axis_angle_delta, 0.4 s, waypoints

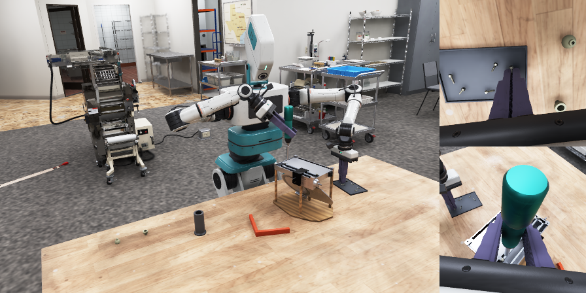R 468 -89 329, 54 54 -64, 71 -71 0, 30. L 436 246 15, 0 0 -100, -100 3 0, 2. Base. Camera 1533 -942 768, -85 41 -34, 45 89 -5

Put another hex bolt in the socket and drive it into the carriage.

right position: 8.8 1.6 0.8; rotation: 0.50 -0.85 0.16 0.3; gripper: 0.0
left position: 0.0 0.0 -0.1; gripper: 0.0
base: 0.0 0.0 0.0
